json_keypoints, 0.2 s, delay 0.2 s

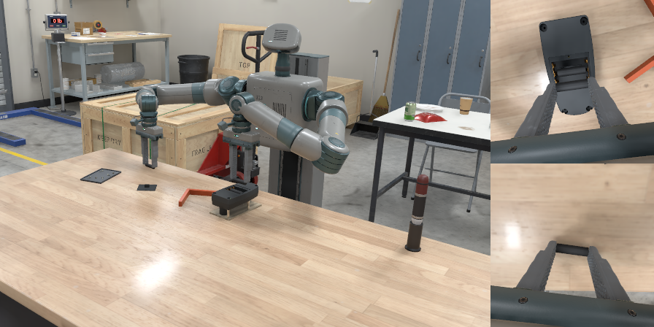R 409 -422 22, 0 0 -100, -13 -99 0, 51. L 519 133 119, 1 2 -100, -7 -100 -2, 51. Camera 1917 1129 730, -78 -54 -31, -58 81 3
{"right": {"points": [409.0, -422.0, 142.1, 413.4, -386.6, 22.1, 404.3, -457.3, 22.0]}, "left": {"points": [517.8, 130.7, 238.9, 516.5, 97.5, 118.2, 521.5, 168.3, 119.5]}}

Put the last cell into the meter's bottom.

{"right": {"points": [409.3, -422.0, 141.5, 413.2, -390.2, 21.5, 404.9, -453.8, 21.5]}, "left": {"points": [517.0, 132.3, 211.3, 516.1, 101.5, 90.9, 520.6, 165.7, 91.6]}}
